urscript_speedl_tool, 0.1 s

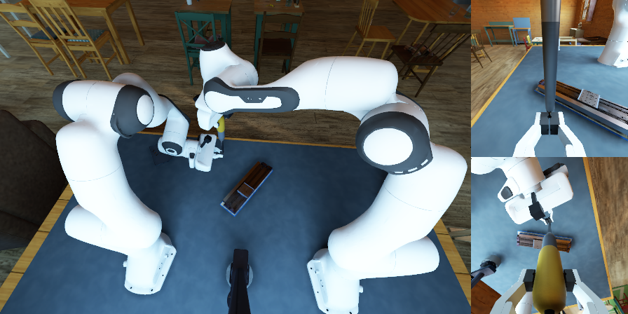R -61 551 576, 1 100 0, 51 0 86, 35. L -71 769 577, 98 15 -9, -9 0 -100, 2. Camera 904, 0 81 59, 100 0 0

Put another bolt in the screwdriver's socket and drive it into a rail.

speedl(in_tool([0.000, 0.000, 0.000, 0.00, 0.00, 0.00]), a=5) # right
rq_move(255) # right
speedl(in_tool([0.002, 0.000, -0.005, 0.00, 0.00, 0.00]), a=5) # left
rq_move(255) # left
